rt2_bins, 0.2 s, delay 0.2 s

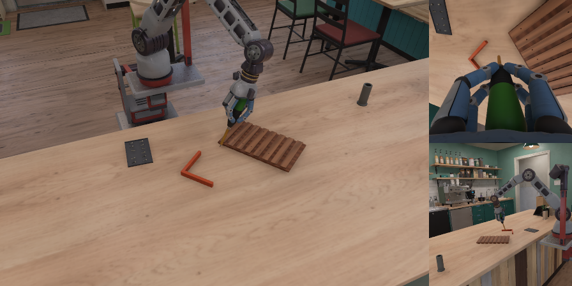R 859 155 184, 1 -32 -95, -1 95 -32, 6, tips 20 -10 145, 18 13 146, -18 12 145, -18 -11 145. Base. Camera 1757 -284 928, -70 28 -66, 38 93 0

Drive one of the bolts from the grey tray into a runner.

0 143 153 129 149 124 111 255 128 128 128 128 128 128 128 128 128 128 128 128 128 128 128
